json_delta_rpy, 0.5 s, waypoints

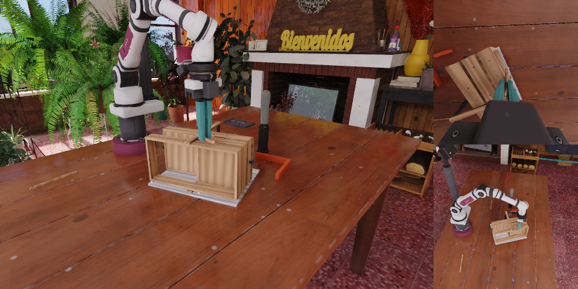R 490 -43 184, 0 0 -100, -13 -99 0, 6. Camera 954 -446 395, -67 65 -36, 69 72 -1

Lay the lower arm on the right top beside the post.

{"arm": {"position": {"x": -15.9, "y": 32.3, "z": -9.5}, "rotation": {"roll": 0.1, "pitch": 0.3, "yaw": -15.5}, "grip": 0.00}}
